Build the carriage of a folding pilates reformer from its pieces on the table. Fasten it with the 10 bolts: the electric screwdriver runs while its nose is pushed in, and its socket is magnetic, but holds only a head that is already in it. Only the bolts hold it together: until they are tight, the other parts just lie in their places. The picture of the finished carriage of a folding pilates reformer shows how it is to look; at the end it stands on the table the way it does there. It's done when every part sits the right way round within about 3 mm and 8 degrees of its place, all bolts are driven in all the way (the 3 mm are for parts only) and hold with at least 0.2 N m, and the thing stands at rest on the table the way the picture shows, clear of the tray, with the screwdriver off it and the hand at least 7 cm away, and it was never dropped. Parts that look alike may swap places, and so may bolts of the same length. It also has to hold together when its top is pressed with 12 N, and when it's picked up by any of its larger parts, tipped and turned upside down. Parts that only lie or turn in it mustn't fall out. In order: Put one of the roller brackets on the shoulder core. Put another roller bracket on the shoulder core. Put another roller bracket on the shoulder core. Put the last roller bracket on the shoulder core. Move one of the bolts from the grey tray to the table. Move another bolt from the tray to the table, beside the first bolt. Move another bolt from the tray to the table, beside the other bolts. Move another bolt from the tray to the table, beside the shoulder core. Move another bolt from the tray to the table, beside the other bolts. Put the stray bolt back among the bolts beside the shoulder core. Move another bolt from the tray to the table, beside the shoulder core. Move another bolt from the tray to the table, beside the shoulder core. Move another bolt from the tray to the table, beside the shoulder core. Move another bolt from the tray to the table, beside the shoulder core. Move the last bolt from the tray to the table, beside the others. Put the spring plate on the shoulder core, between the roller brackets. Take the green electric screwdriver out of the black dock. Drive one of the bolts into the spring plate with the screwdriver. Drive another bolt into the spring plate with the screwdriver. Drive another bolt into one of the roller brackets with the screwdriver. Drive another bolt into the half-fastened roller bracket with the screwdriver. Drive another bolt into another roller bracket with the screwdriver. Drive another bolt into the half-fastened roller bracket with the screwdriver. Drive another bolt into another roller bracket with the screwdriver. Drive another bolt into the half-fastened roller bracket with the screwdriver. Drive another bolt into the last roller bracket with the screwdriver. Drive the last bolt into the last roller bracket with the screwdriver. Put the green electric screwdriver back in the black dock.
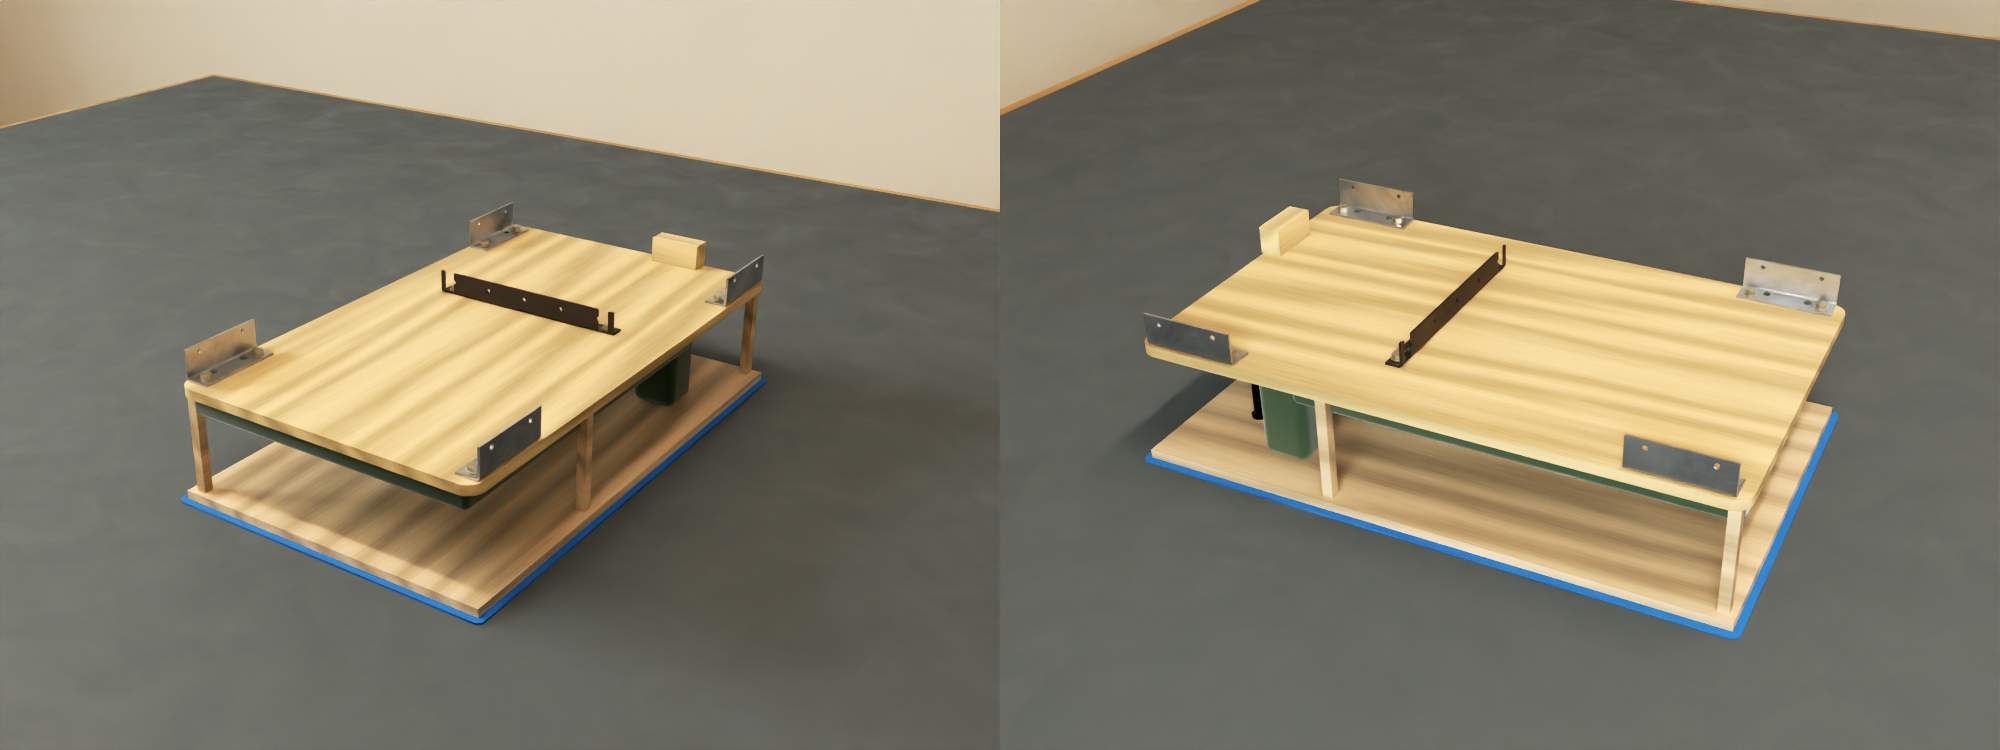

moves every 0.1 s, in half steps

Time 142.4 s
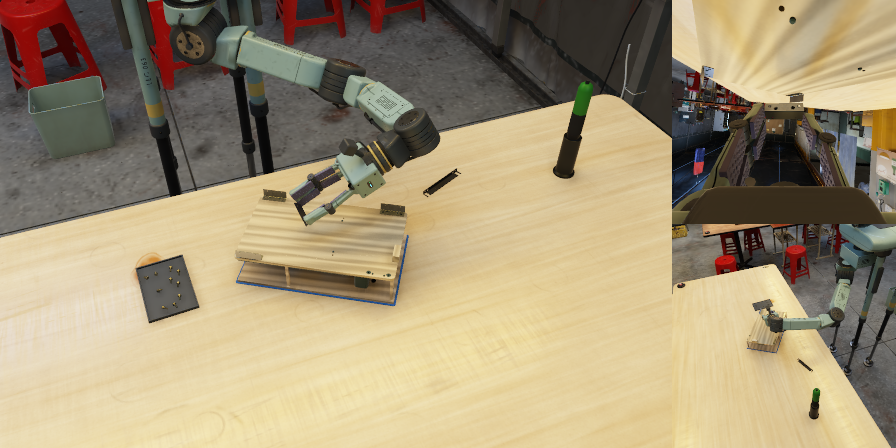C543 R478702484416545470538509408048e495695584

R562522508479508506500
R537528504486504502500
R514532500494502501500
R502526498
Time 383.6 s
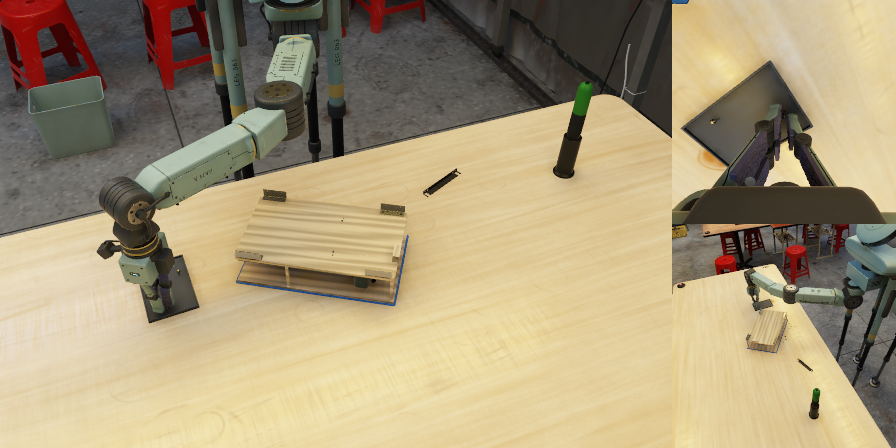C543 R408731451500600500480500402006e465673521

hold
hold
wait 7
R500500500
R500494500
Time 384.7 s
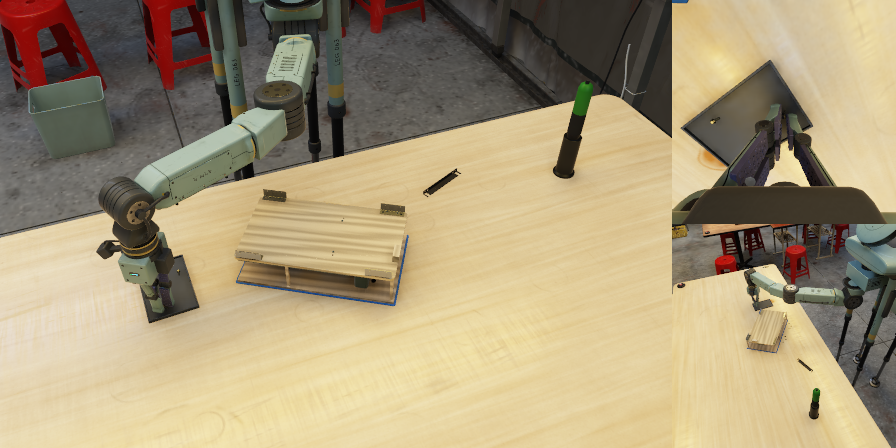C543 R408731451500600500479500402006e465673521

R502486500500502500500
R507470503500504500500
R516458509500510500500
R532446519500516500500
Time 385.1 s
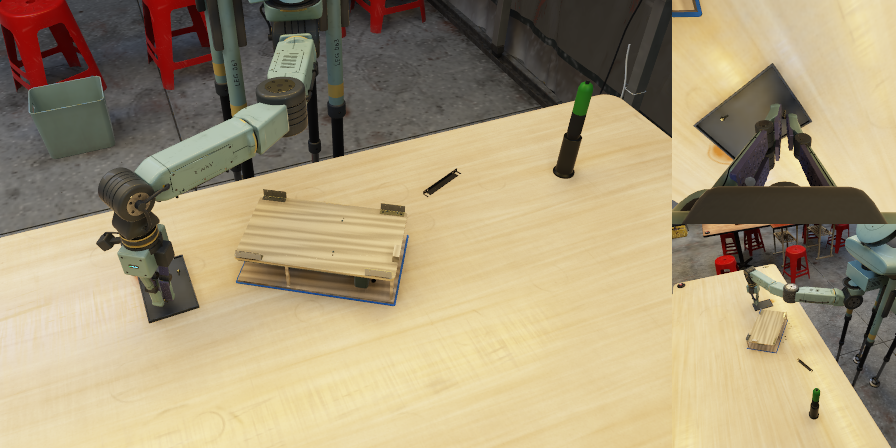C543 R409725452500600500476500403006e467670521

R549440526502522500500
R565434536502528500500
R574436544502532500500
R583440547502534500500
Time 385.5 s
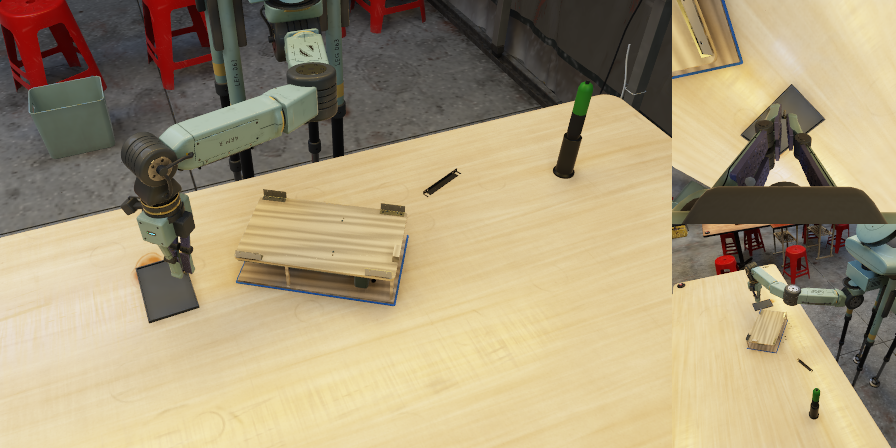C543 R421713459500600499458499409006e484663524

R589446546502534500500
R593460545502534500500
R597472548502534500500
R597486548502534500500
